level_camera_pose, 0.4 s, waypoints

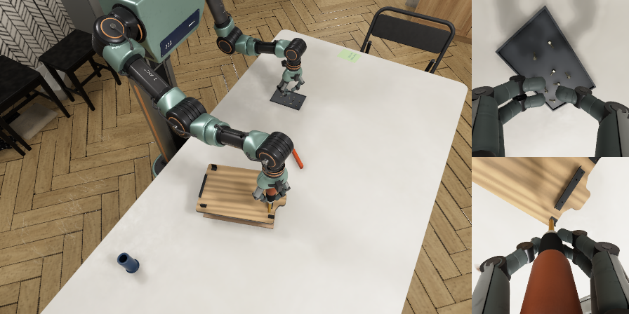R 61 860 429, -1 100 -3, 92 2 40, 18, tips 0 -19 146, 12 17 146, -12 17 145. L 196 1037 1045, 0 100 1, 92 0 39, 11, tips 0 15 129, 12 -13 131, -12 -13 131. Base. Camera 1088, -4 83 56, 100 5 0
R515715357499600497592502540018t500500500i500500500m500500500 L549759511500600501592500539011t500500500i500500500m500500500 B500500500

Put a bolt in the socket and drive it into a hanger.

R515719357499600497592502540004t500533482i500475488m500474486 Lm500499500
